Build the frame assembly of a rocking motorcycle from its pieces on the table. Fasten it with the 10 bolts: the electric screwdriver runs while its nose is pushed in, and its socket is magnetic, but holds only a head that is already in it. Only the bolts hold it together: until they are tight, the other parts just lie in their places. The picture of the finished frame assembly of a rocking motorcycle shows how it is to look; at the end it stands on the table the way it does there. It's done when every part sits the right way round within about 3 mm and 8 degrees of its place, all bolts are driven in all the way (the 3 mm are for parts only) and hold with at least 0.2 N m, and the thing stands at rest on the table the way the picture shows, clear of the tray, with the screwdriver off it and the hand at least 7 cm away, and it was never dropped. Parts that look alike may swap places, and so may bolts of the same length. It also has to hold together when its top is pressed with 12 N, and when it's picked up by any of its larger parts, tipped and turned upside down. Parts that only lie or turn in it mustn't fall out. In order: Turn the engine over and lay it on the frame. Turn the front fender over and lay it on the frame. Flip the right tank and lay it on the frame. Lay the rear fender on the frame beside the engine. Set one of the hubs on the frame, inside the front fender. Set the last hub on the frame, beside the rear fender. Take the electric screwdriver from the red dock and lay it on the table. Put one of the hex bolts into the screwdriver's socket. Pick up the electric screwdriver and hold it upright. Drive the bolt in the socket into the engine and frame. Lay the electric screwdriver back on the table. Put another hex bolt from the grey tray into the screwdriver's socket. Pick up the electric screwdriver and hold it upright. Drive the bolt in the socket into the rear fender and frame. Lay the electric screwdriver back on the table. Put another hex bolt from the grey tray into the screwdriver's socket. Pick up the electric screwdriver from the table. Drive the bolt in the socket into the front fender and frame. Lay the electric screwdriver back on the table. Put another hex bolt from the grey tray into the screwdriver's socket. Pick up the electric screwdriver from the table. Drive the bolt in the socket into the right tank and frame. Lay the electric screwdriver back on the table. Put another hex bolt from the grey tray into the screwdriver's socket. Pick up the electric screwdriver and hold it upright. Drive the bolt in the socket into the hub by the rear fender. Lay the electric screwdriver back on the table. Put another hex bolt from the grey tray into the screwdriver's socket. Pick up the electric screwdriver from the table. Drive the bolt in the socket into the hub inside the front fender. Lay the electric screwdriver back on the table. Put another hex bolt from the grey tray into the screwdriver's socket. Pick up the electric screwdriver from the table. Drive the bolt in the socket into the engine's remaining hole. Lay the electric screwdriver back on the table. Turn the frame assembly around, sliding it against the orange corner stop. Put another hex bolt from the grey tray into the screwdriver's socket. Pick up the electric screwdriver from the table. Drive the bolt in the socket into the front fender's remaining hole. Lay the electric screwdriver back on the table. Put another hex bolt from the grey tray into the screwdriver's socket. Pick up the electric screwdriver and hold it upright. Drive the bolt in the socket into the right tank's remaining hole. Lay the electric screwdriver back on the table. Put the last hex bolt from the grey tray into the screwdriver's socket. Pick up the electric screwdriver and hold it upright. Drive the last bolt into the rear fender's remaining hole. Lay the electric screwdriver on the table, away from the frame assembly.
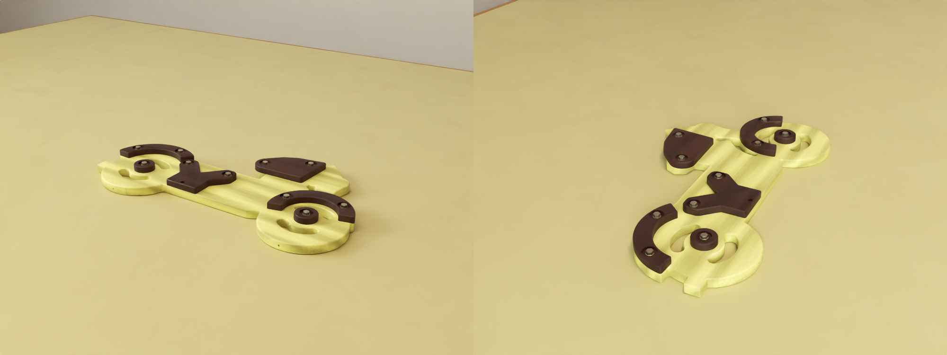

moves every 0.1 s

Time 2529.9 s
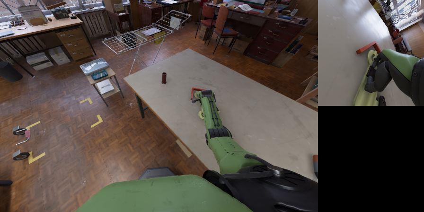C554 R588666387533595501501499600020t516523607i517570607m506545563r490543555e568614291 E495554

R498500504i503486493
R497500505500500501500
R496500505
R496500505
R496501505500499501500
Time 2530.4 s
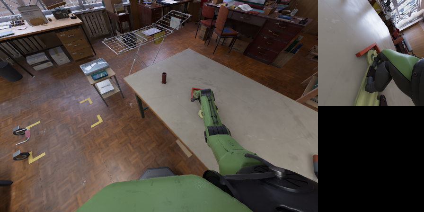C554 R586666389531595500501499600020t515523607i518570607m506545563r490543555e567612293 E495554

R496501504
R496501503
R497501503i502487494
hold
hold
Rt502516494
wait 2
Rt501511496i501491496
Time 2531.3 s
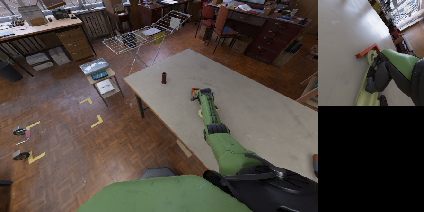C554 R586667390531595500500500600020t515522607i518569607m506545563r490543555e566611295 E495554

Rt500503499i500497499
Rt500499500i500501500
Rt500498500i500503500
Rt501497500
hold
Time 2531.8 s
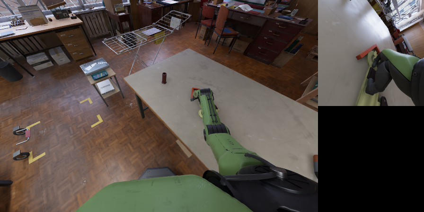C554 R585667391531595501500499600024t513519607i517572607m506545563r490543555e566611295 E495554

Rt502497500i500504500m500500501r500500501
Rt502497500m500499505r500499505
Rt502497500i499504501m500499506
Rt502498499m500500506r500499505
Rt502499499m500500506r500499505
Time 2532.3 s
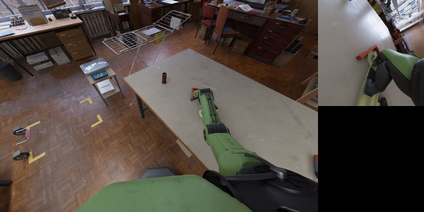C554 R585666391531595501500499600030t515516607i516576607m506544569r490542561e566611295 E495554

Rt502500499m500499505r500499505
Rr500499504
Rm500500502
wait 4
Ri499501501
hold
Rt499498500i499502501
R501502499t499499500
R501504499i499502501
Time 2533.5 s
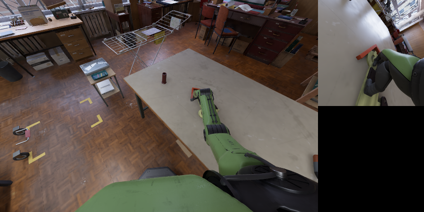C554 R585666391531595501500499600030t516516607i516577607m506544574r490540566e566611294 E495554

R501505500i499502501
hold
Ri499502501
Ri499503501
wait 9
R500503499t501499500
R500501498
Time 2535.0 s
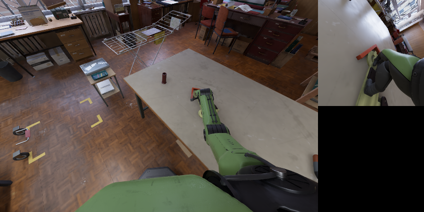C554 R585667391531595501500499600030t516516607i516578607m506544574r490540566e566611295 E495554

R500499499
R500497499i499502501
R501495500
R501494500t499500500i500499500
Ri500498499
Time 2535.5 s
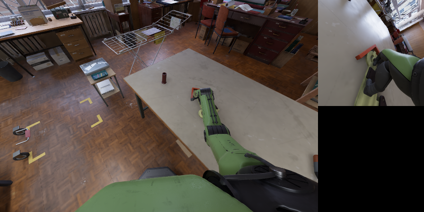C554 R585665390531595500500499600032t516516607i515580609m506544574r490540566e566612293 E495554

R500498500500500500500
hold
Ri500499500
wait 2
R499499500
R500493501
R500485502500501500500
